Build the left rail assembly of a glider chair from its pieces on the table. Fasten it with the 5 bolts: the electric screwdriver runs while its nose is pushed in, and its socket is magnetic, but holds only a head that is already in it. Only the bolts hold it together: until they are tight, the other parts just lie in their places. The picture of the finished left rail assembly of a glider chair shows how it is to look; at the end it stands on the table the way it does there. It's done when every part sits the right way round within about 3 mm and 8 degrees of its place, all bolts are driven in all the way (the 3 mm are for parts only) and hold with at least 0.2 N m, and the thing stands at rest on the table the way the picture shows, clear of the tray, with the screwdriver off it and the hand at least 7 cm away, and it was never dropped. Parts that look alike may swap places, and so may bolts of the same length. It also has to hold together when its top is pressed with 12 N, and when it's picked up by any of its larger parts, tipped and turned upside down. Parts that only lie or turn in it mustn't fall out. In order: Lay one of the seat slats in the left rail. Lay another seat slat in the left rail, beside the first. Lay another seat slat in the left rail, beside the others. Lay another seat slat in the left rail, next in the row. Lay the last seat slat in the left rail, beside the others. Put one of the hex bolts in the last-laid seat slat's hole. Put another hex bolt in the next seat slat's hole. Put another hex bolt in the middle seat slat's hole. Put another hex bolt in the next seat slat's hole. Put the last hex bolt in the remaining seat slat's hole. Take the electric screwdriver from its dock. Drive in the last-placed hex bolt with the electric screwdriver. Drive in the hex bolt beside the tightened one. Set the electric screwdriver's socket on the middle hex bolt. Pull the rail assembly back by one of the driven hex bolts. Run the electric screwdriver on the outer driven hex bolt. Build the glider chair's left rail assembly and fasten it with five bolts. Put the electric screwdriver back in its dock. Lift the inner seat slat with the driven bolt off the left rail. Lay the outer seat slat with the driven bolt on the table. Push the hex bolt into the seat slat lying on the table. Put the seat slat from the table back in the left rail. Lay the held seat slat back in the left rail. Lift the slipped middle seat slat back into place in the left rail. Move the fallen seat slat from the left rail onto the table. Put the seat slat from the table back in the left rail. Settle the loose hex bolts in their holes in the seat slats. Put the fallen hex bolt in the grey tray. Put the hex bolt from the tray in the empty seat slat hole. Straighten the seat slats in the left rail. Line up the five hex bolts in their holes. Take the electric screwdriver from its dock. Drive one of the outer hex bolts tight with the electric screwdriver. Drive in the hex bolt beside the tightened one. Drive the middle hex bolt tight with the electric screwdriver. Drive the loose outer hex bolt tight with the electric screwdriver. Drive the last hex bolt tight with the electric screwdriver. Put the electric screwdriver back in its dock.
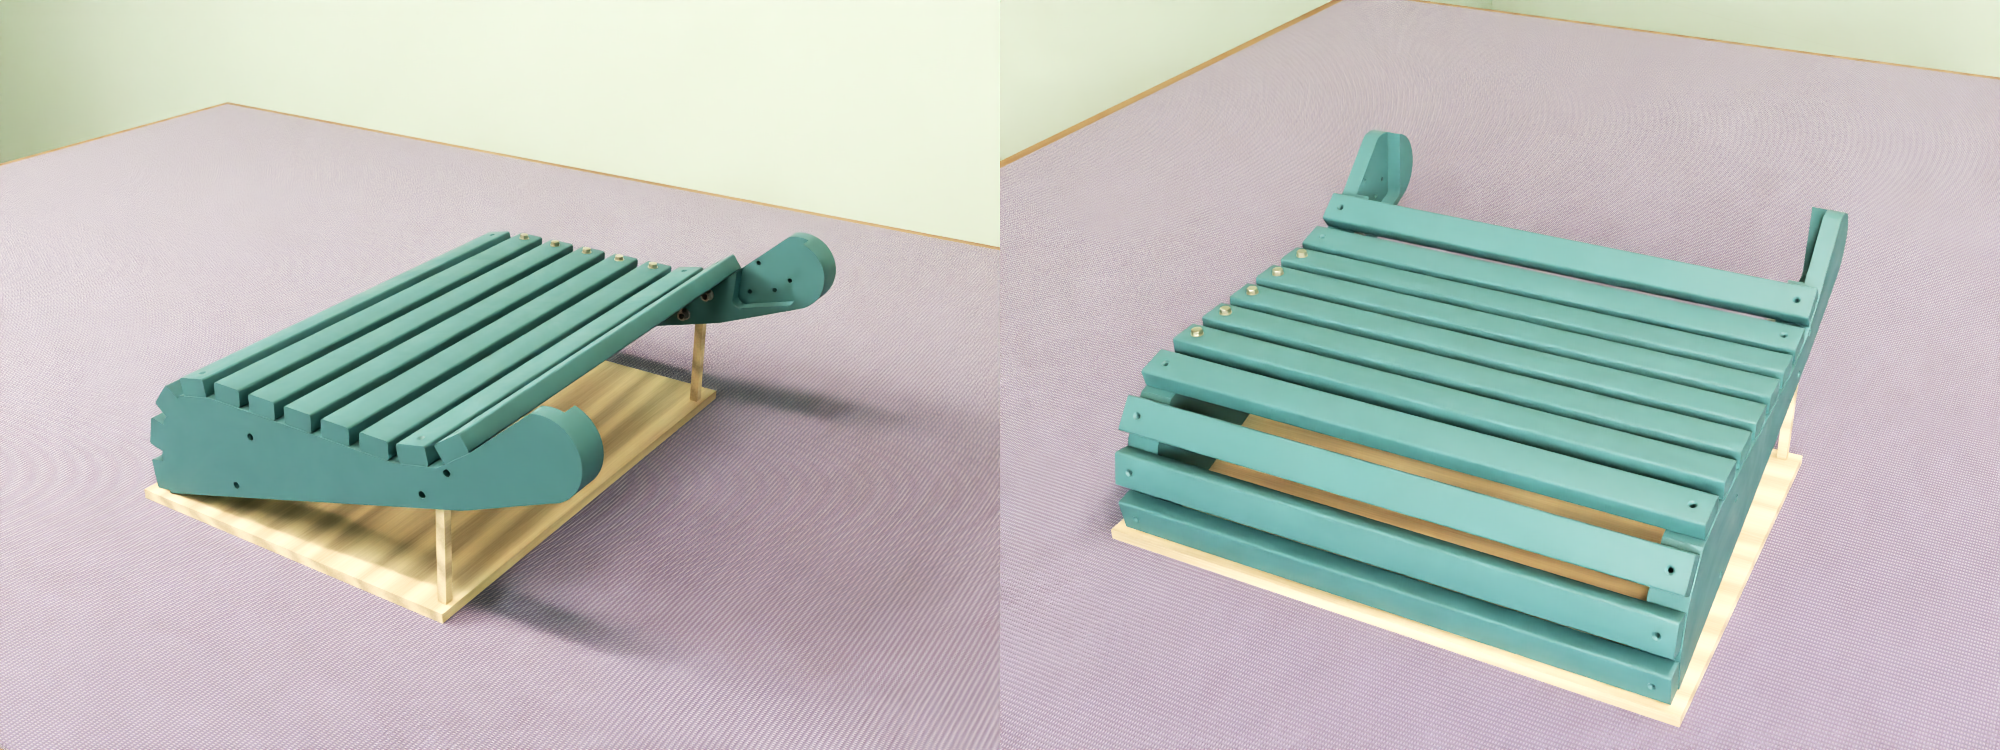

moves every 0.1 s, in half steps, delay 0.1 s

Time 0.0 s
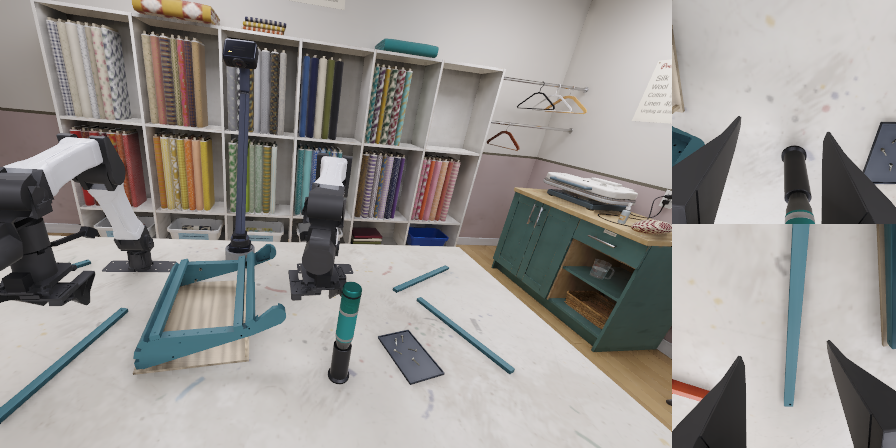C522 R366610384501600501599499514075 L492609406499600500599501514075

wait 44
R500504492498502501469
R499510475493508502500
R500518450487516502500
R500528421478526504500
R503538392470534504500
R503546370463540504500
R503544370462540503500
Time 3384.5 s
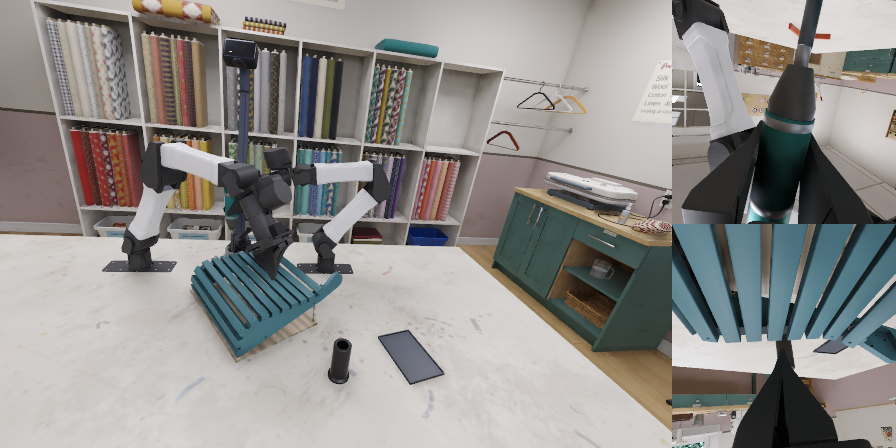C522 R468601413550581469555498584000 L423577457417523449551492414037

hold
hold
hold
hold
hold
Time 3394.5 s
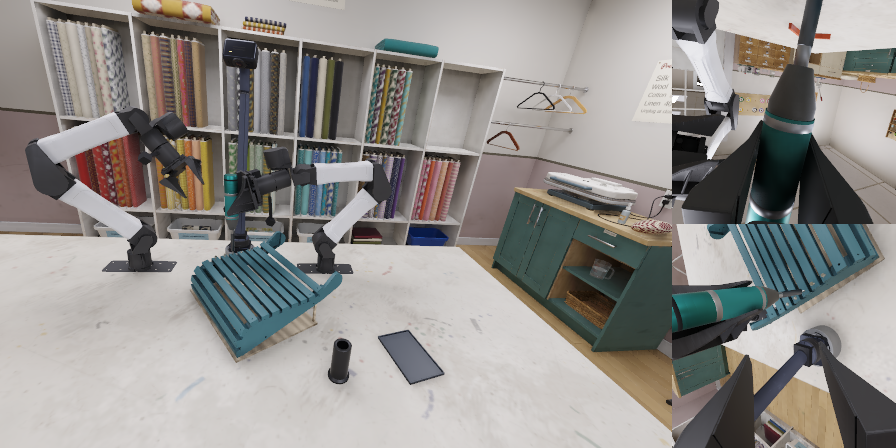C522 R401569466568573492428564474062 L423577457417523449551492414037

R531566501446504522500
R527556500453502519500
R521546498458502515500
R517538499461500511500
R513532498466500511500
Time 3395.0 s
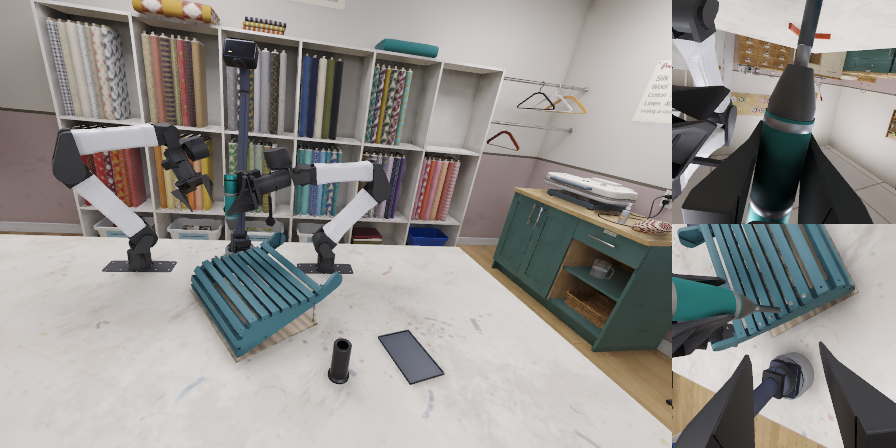C522 R405581467556578471419543459062 L423577457417523449551492414037

R511528497466498511500
R509528497466500511500
R508528494465500513500
R507530492465500513500
R507532490458500515500
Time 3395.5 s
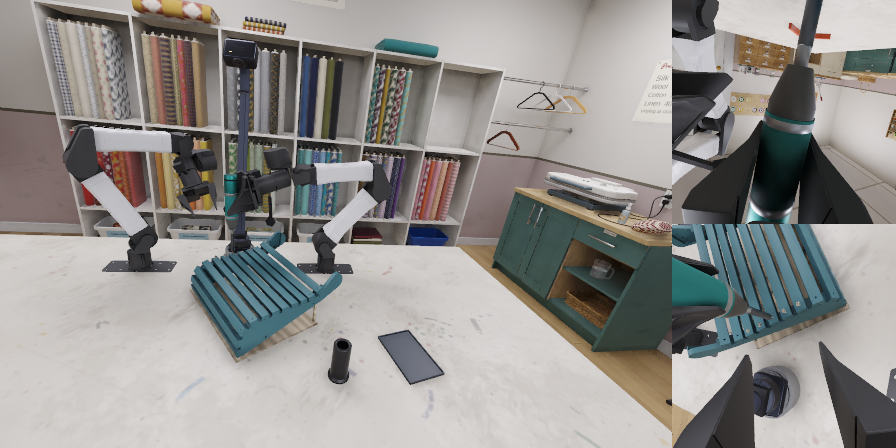C522 R407585467551576460417530452062 L423577457417523449551492414037

R507538490451498517500
R509540490444496521500
R511540491439494522500
R513538491439492522500
R512532493437492521500
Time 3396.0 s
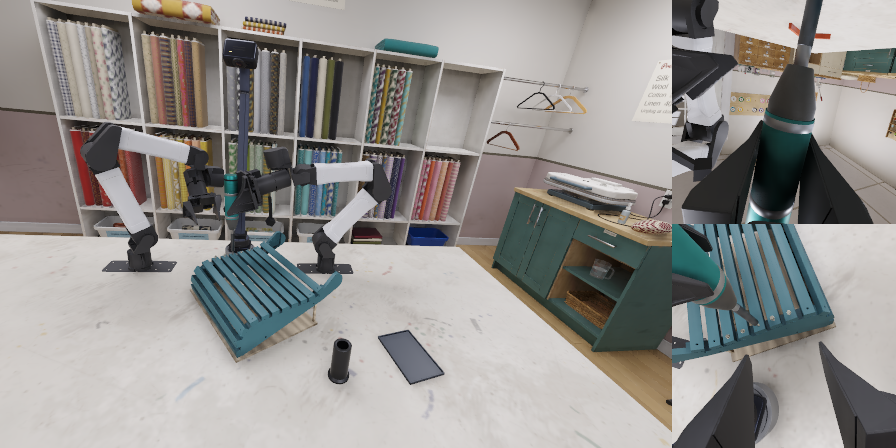C522 R409593467543570443416508446062 L423577457417523449551492414037

R512530493437490521500
R514528496437488521500
R514526496437486521500
R513524498440486520500
R511518497449486518500
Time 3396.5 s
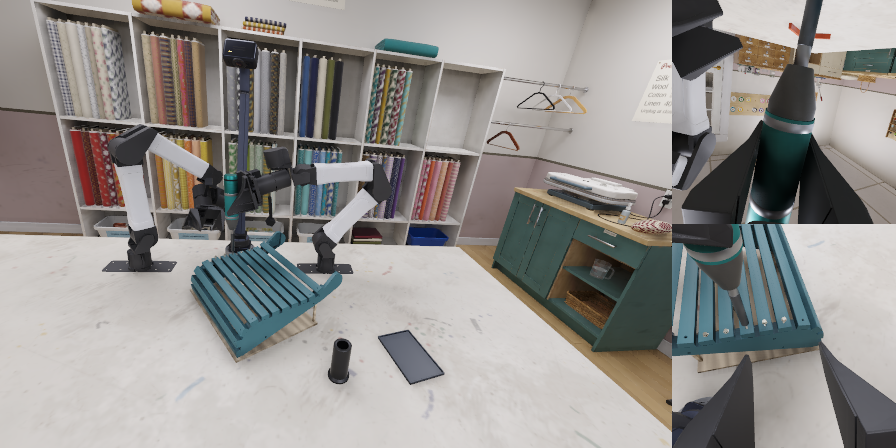C522 R411599467538555425420479444062 L423577457417523449551492414037

R511510499458488515500
R506502500471490508500
R504496499480492505500
hold
hold
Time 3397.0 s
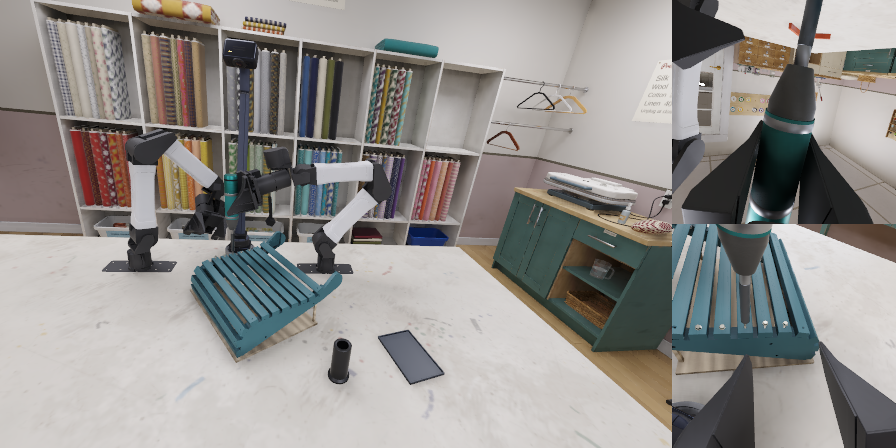C522 R412602467537544418424464446062 L423577457417523449551492414037

hold
hold
hold
hold
hold
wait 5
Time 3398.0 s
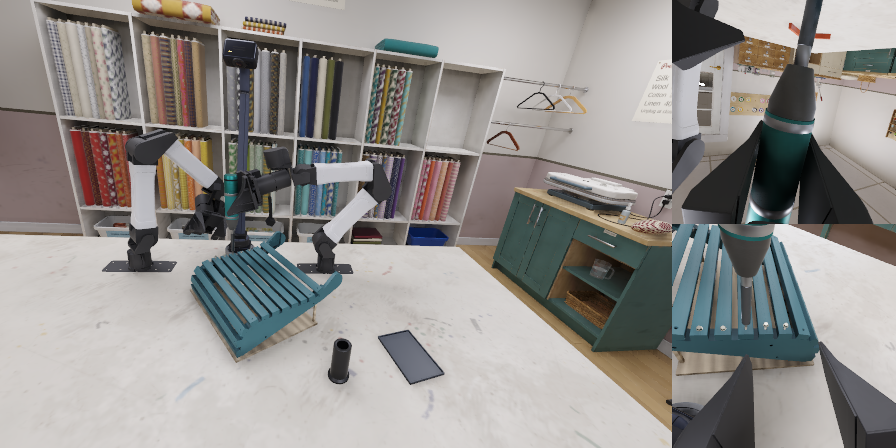C522 R412602467538543418424464446062 L423577457417523449551492414037

hold
hold
hold
hold
hold
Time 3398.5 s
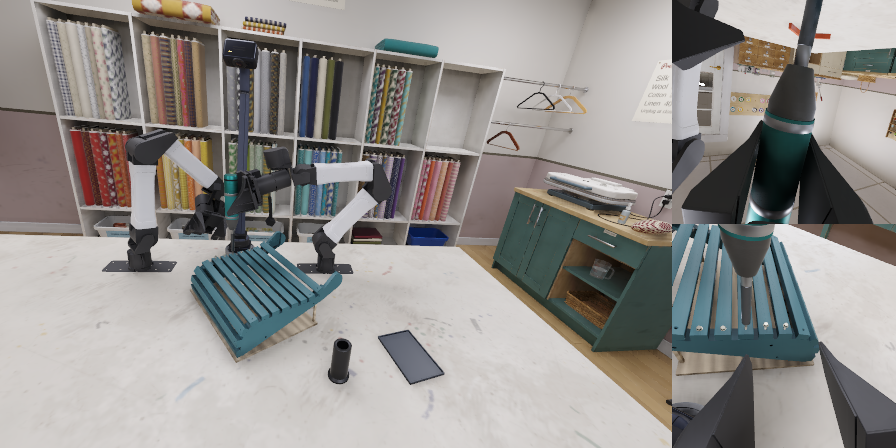C522 R412602467538543418424464446062 L423577457417523449551492414037

hold
hold
hold
hold
hold
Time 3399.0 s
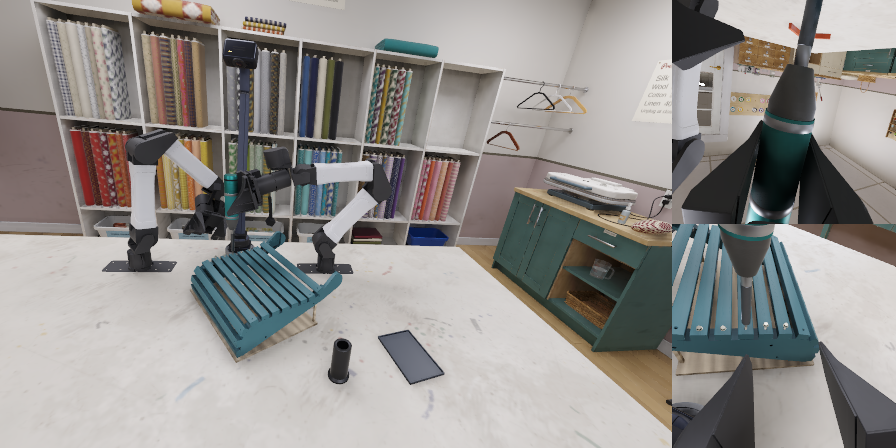C522 R412602467538543418424464446062 L423577457417523449551492414037

hold
hold
hold
hold
hold
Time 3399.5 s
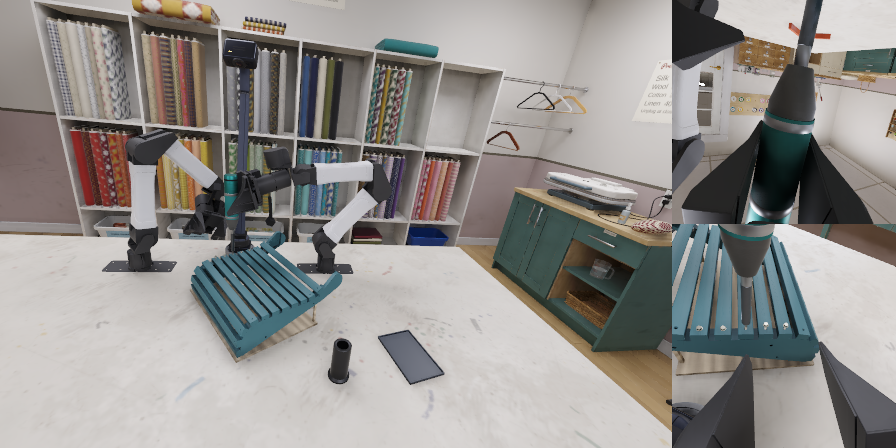C522 R412602467538543418424464446062 L423577457417523449551492414037

hold
hold
hold
hold
hold
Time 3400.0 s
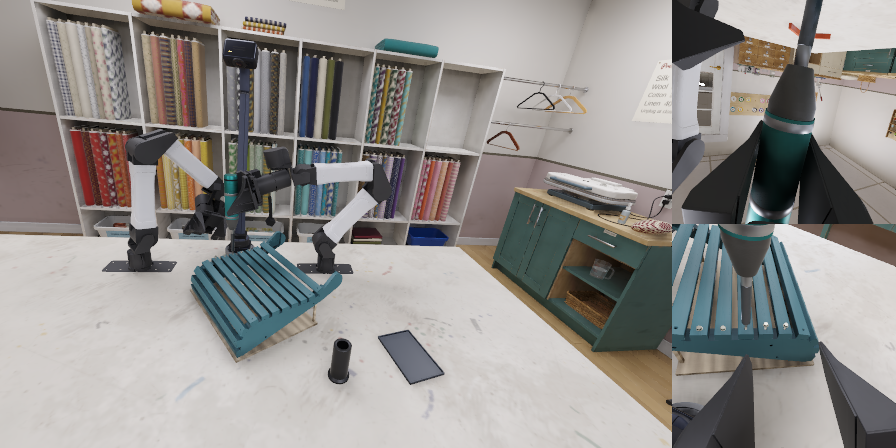C522 R412602467538543418424464446062 L423577457417523449551492414037

hold
hold
hold
hold
hold
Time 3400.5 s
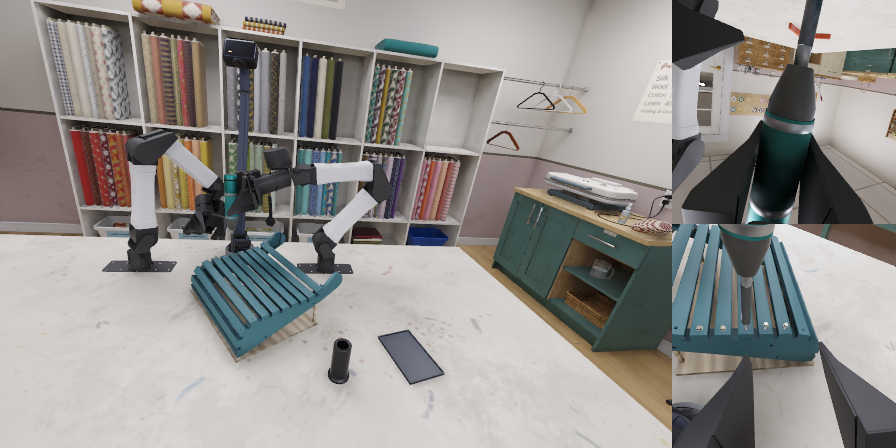C522 R412602467538543418424464446062 L423577457417523449551492414037

hold
hold
hold
hold
hold
